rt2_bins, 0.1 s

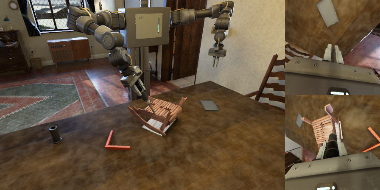R 596 -269 286, 7 46 -88, 51 -78 -37, 30. L 431 402 282, 0 0 -100, -92 -40 0, 9. Base. Camera 1287 -553 657, -81 34 -47, 40 92 -2

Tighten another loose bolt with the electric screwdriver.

0 130 135 132 119 129 128 255 128 128 128 128 128 128 233 128 128 128
